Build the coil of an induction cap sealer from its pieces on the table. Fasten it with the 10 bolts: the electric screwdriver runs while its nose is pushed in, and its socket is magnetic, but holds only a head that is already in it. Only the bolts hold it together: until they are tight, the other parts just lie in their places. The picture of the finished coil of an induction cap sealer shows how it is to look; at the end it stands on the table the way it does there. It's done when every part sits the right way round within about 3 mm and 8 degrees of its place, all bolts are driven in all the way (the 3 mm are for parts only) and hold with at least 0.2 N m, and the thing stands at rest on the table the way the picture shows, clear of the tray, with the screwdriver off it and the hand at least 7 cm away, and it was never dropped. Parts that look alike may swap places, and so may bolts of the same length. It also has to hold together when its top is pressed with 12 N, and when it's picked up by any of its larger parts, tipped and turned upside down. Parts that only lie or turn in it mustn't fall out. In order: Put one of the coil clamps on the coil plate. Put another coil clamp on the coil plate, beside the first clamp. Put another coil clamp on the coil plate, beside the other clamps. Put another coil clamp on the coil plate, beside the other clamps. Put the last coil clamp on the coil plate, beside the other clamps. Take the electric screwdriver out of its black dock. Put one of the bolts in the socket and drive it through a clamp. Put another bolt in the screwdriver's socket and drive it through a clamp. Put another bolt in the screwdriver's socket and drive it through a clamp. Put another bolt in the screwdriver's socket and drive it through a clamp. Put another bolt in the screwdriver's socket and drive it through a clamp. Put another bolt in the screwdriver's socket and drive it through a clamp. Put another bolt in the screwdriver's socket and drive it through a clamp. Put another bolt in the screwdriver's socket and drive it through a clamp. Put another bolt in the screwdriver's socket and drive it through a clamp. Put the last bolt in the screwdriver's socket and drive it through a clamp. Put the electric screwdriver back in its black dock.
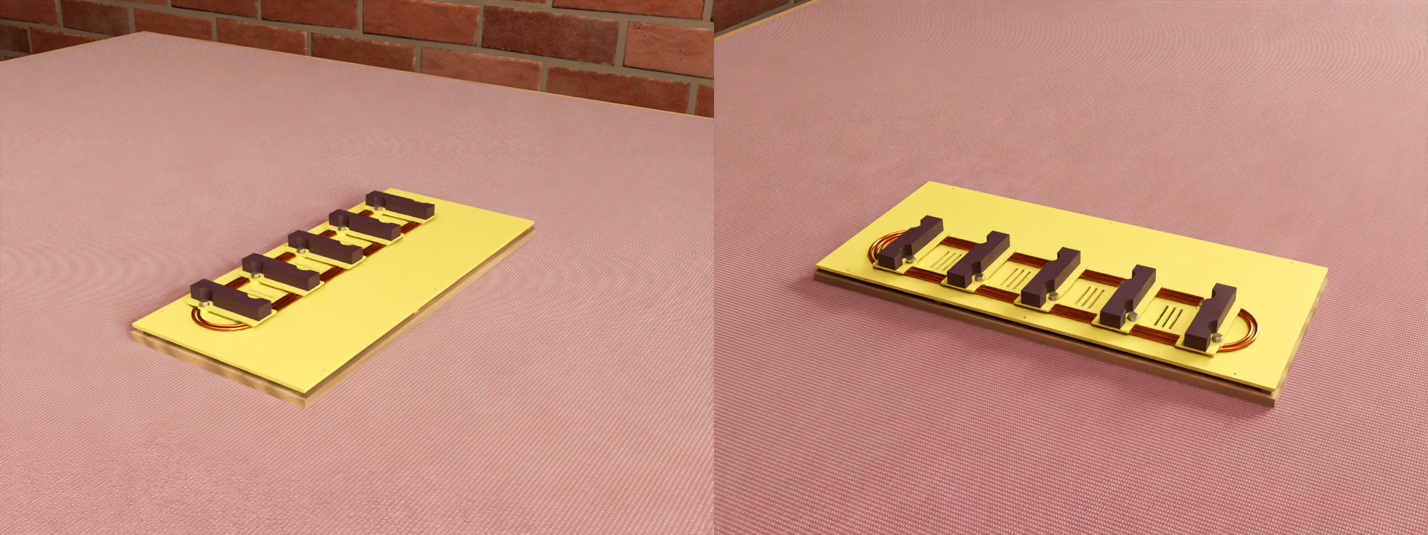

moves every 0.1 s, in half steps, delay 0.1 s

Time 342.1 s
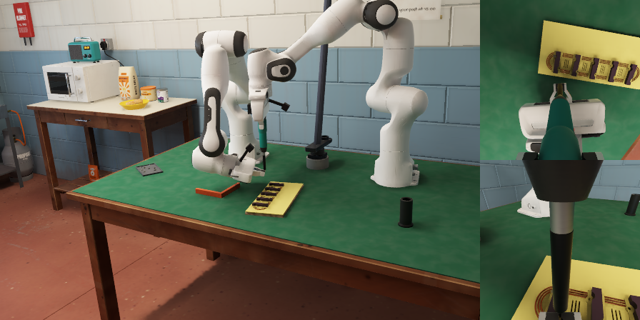C518 R514665715596524490489499401002e478540759 L514617714500600500482500402034e624519718

R500496500
R500496500
hold
hold
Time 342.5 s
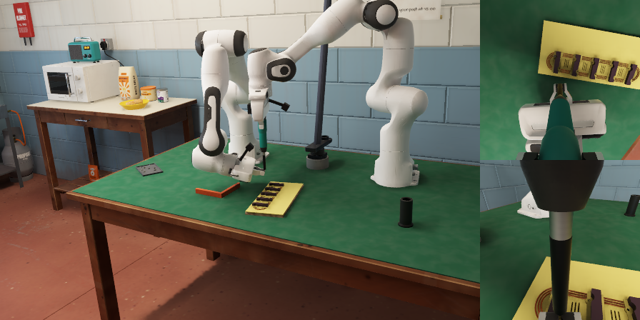C518 R514664715596524490489499401002e478539759 L514617714500600500482500402034e624519718

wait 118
R500500500500500500514
R500500500500500500508
hold
hold
R499500501
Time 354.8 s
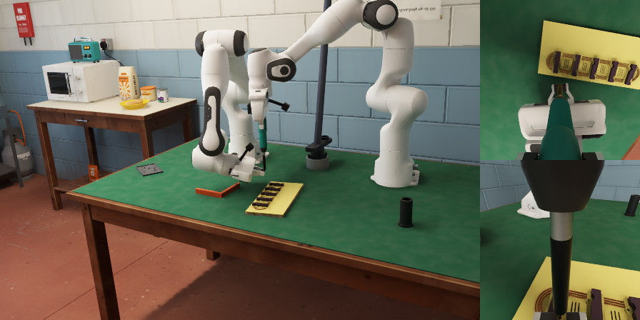C518 R514664715596524490489499401009e478539760 L514617714500600500482500402034e624519718

R482498504 L503490500
R462494509 L506480500
R436494523500500503500 L508484500500494500500
R416498539501500504500 L511500500500488500500
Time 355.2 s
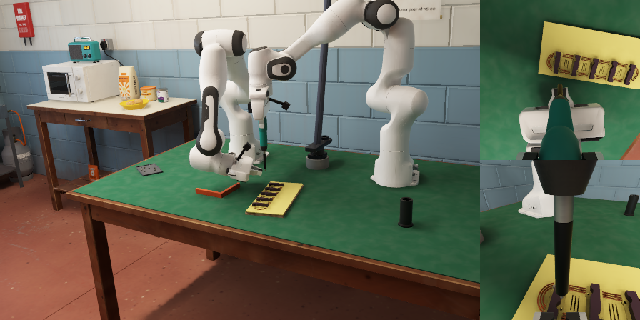C518 R511664715596524489489499401009e477539760 L515616714500600500482500402034e626519719

R410502553501500507500 L517518498500480500500
R414506561504500513500 L520528495500476500500
R415506562505500520500e492480530 L518538496500480500500
R414506561505500526500 L516542499500486500500
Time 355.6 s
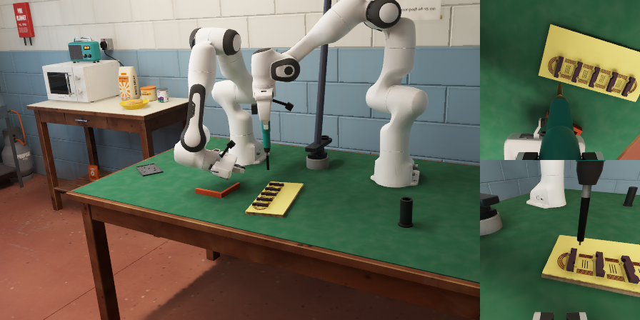C518 R491664726595530489489500401009e471536765 L518619714500600500496500400034e627519720

R413506559506500530500 L511544500
R411504561508500531500 L506542500
R411502561506500533500 L503534500500500500500
R413504562508500534500 L501526501
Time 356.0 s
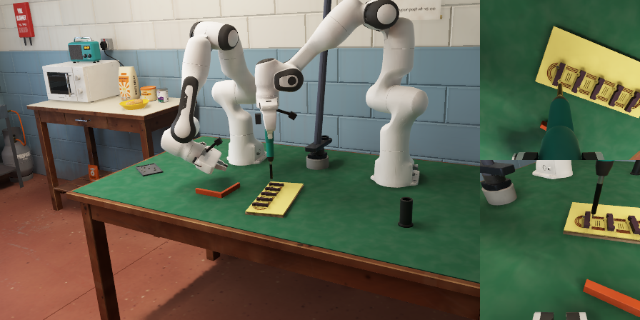C518 R475665738588547490488502401009e470531774 L521627714500600500502500400034e625519718

R410506559508502534500 L501512501
R408510558508502534500 L501504501
R408510558508502534500
R411508558508502534500
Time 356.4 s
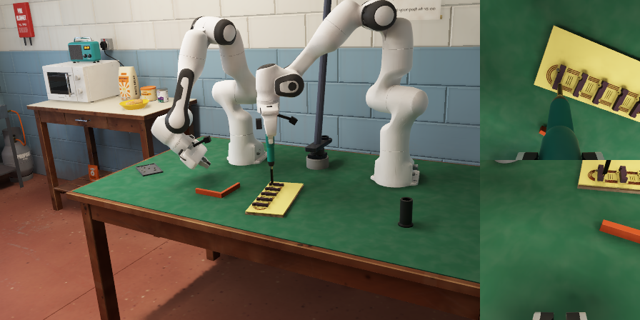C518 R453666752572569492485503401009e469526783 L521632714500600500502500400034e623520717

R408506558505502534500
R406504558505502534500
R407504559508502534500
R408506558508502534500
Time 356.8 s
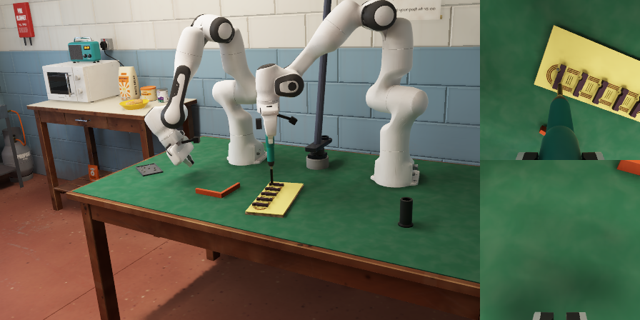C518 R433667765553584493482503402009e468524789 L521632714500600500502500400034e623520717

R407506559506502535500
R403502560506504535500
R405498563505504534500
R410496565505504534500e489506494
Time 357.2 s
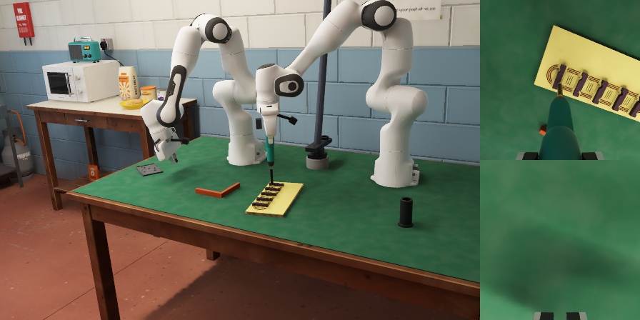C518 R416668776534594496480503402009e466524791 L521632714500600500502500400034e623520717

R412498565506502533500
R414500561505502528500
R414502561504502524500
R415504562504502518500
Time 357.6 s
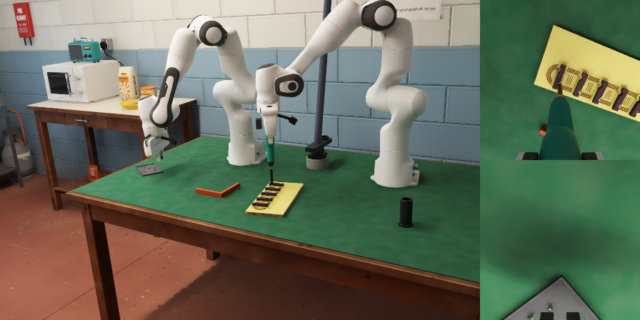C518 R396667790512599499477502403009e461527790 L521632714500600500502500400034e623520717

R427518554503502511500
R441536540
R464548523500500503500
R486550508
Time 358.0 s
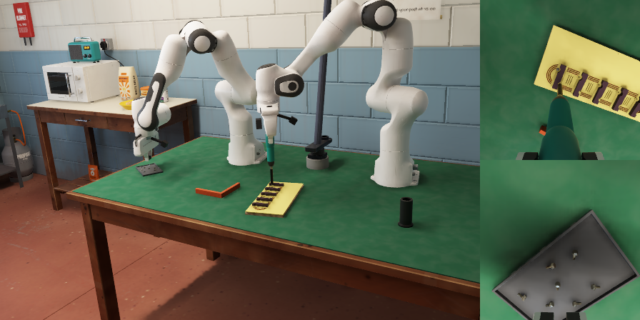C518 R380670801501600500475500403009e451533786 L521632714500600500502500400034e623520717

R497534500
hold
hold
hold
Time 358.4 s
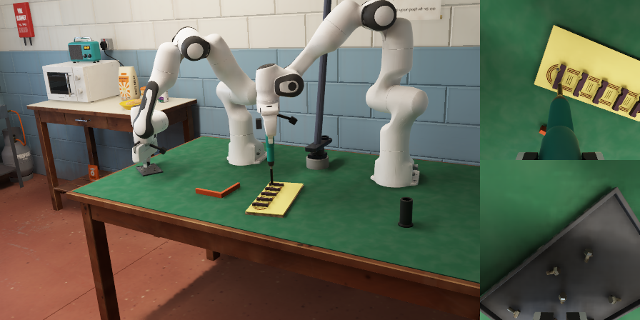C518 R376678804500600500475500403009e444538785 L521632714500600500502500400034e623520717

hold
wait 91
R500502500500504500500 L500500500
R499506499500508500500 L500502497
R497512500500508500500 L500502497
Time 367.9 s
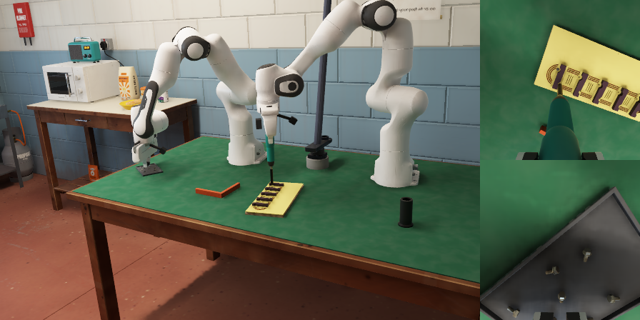C518 R376678803500600500474500403009e444538785 L521632714500600500502500400034e623520717

R497516500 L499502499
R500514500
R501508499 L500502500
R500502500
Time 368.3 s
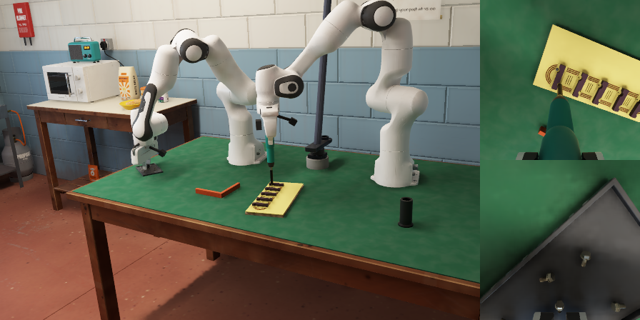C518 R376681803500600500471500404009e442540784 L521633713500600500502500400034e622520716

R499502499 L500502500
hold
L500500500
hold
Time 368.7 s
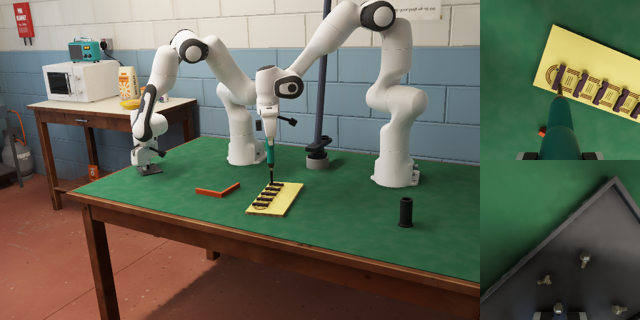C518 R376681803500600500471500404009e442541784 L521634713500600500502500400034e622520716

hold
hold
hold
hold
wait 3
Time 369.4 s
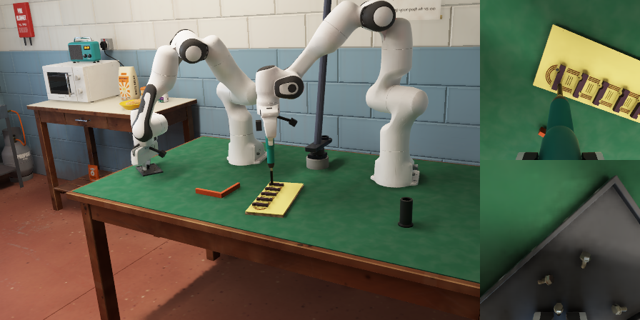C518 R376681803500600500471500404009e442541784 L521634713500600500502500400034e621520716

hold
hold
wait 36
R500500500500500500490
hold
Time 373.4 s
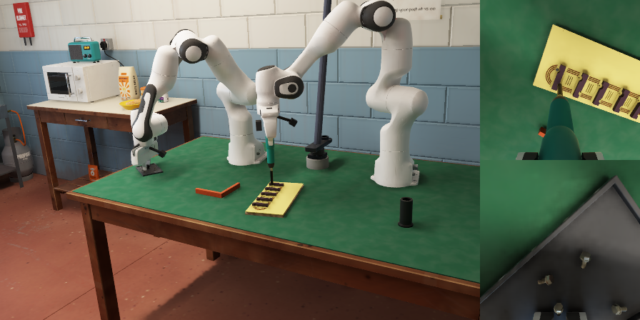C518 R376681803500600500471500404009e442541784 L521634713500600500502500400034e621520716

hold
hold
hold
hold
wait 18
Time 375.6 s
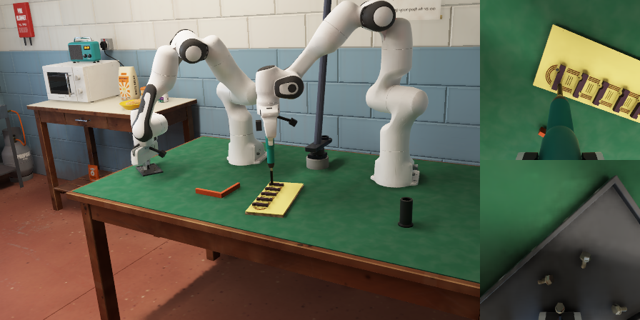C518 R376681803500600500471500404002e442541784 L521634713500600500502500400034e621520716

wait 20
R500498500
R500480500
R500458494
R505444476
R514446454
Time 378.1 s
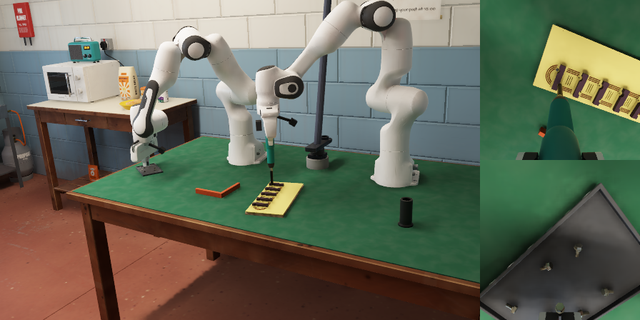C518 R376675802500600500471500404002e445538784 L521634713500600500502500400034e621520716

R520466428500500497500
R527486410500500494500
R533498402500498492500
R533496399499496490500
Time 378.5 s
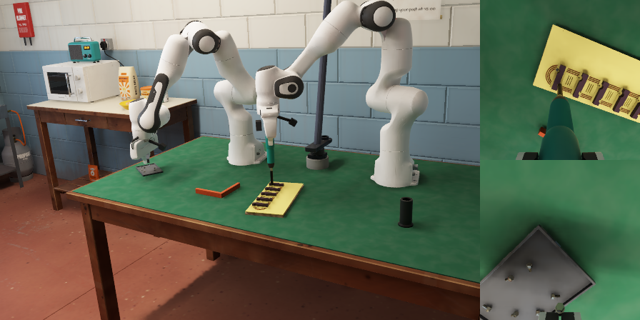C518 R381669786502600500471501404002e455532783 L521634713500600500502500400034e621520716

R534496403499496487500
R536496405497496486500
R536498405496496484500
R537500403496496482500e512510472
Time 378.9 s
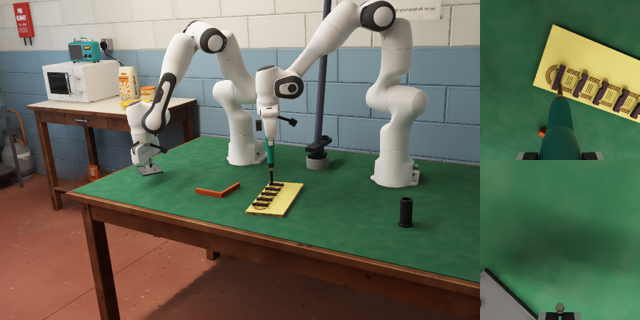C518 R387668767510599500473503404002e460532778 L521634713500600500502500400034e621520716

R539500405496496482500
R541498405496494482500
R546496409495496480500 L500498500
R553498413496496479500
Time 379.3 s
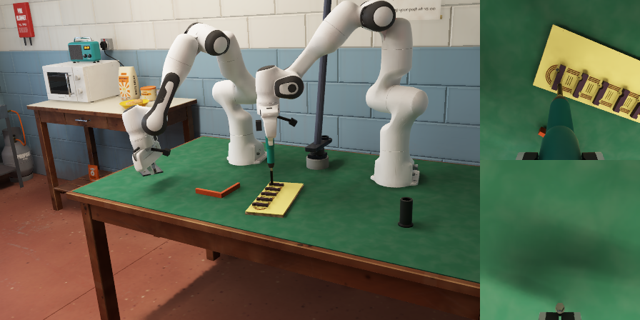C518 R397668744525597498477504403002e463534773 L521634713500600500502500400034e621520716

R558498419496496479500
R565498421495496480500
R575498425495496480500
R583500431495496480500
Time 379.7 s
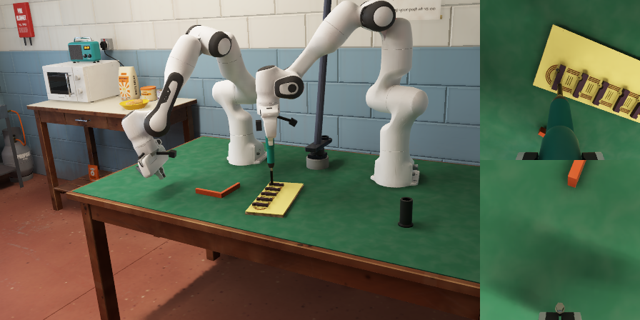C518 R409668728538593497480505402002e464536769 L521634713500600500502500400034e622520716

R588498435495496480500
R587494438495496480500
R587494444495496480500
R590498452495498480500
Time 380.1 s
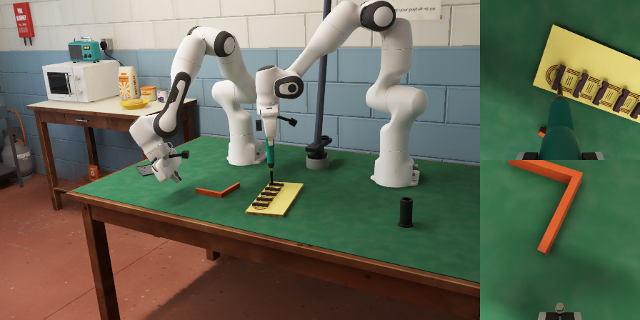C518 R430667712552585495484504401002e467537767 L521634713500600500502500400034e622520716

R596500458495498480500
R598502461496496482500e521502488
R598500467496496482500
R595498469496498482500
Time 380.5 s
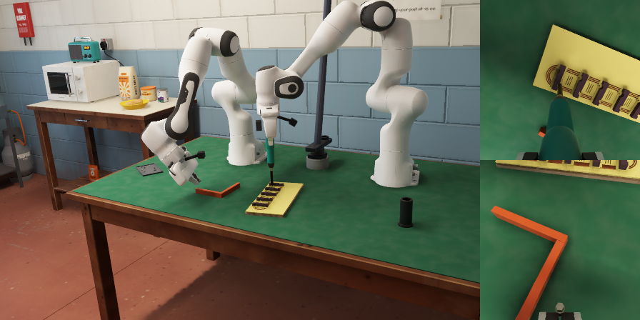C518 R451667703564577495487503401002e470537764 L521634713500600500502500400034e622520716

R595494469493498481500
R600492468495498483500
R601492469496498484500
R600492471496498484500 L499500499
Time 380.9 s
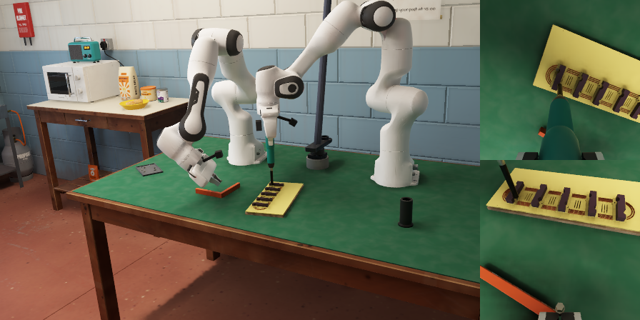C518 R472666696573568493489502401002e474537763 L521634713500600500502500400034e622520716

R595496472496498487500
R594500471496500490500 L499500499
R592504472496500493500
R585510476499500496500 L500500500
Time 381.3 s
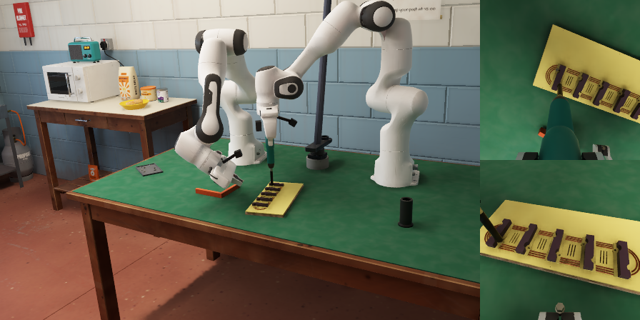C518 R493665690579561493491500400002e478538761 L521634713501600501502501400034e621520715

R568526482 L499502501
R547540485e518528469 L499504501
R523544492499500499500 L500506500
R507540499 L501508499
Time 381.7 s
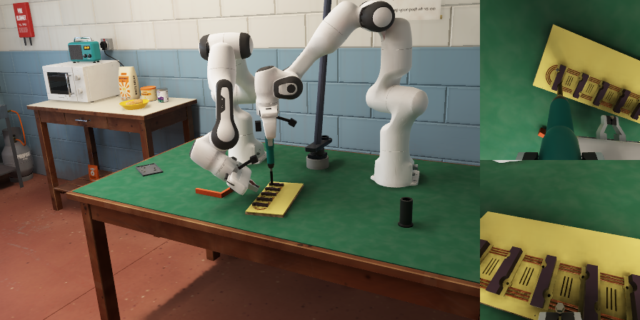C518 R507672686580560493491500400002e483542756 L520634713501600500502500400034e621520715

R497526500 L503508500
R499514501
R500506500
R501506501 L500506500
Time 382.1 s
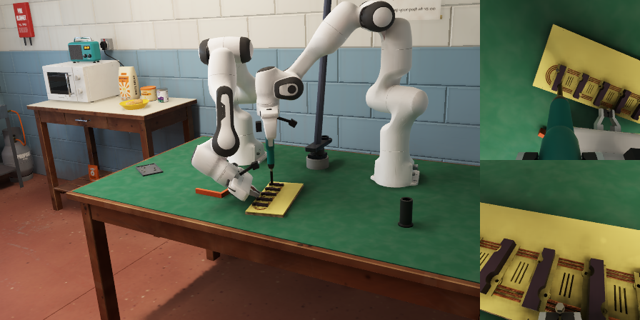C518 R507677686580559493491500400002e483546752 L521635713501600500502500400034e621520715

R503504500
R500504500 L500508500
R500502500
hold
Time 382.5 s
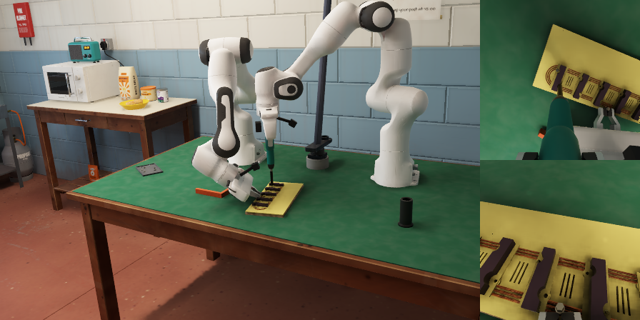C518 R507677686580559493491500400002e483546752 L521635713501600500502500400034e620520715

hold
hold
L500508500
L501508499
